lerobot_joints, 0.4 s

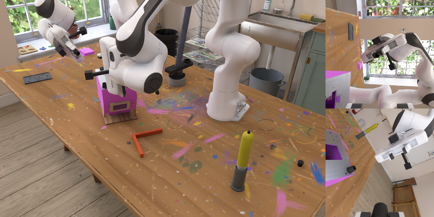R joints -6 4 16 135 90 75 -19, 528 -93 305, 0 99 -17, 50 15 85, 19. L joints 8 4 -5 134 90 84 -49, 542 136 327, 1 -100 -8, 0 -8 100, 36. Camera 1031 974 735, -58 -61 -54, -73 69 0
{"right_j1.pos": -5.6, "right_j2.pos": 4.4, "right_j3.pos": 16.1, "right_j4.pos": 135.3, "right_j5.pos": 90.4, "right_j6.pos": 75.2, "right_j7.pos": -18.8, "right_grip.pos": 23, "left_j1.pos": 7.7, "left_j2.pos": 4.4, "left_j3.pos": -4.6, "left_j4.pos": 134.2, "left_j5.pos": 89.9, "left_j6.pos": 84.5, "left_j7.pos": -48.7, "left_grip.pos": 45}

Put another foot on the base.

{"right_j1.pos": -1.7, "right_j2.pos": 9.7, "right_j3.pos": 20.0, "right_j4.pos": 129.6, "right_j5.pos": 101.1, "right_j6.pos": 75.1, "right_j7.pos": -20.3, "right_grip.pos": 1, "left_j1.pos": 10.0, "left_j2.pos": 7.4, "left_j3.pos": -1.7, "left_j4.pos": 132.5, "left_j5.pos": 96.6, "left_j6.pos": 84.8, "left_j7.pos": -50.2, "left_grip.pos": 45}
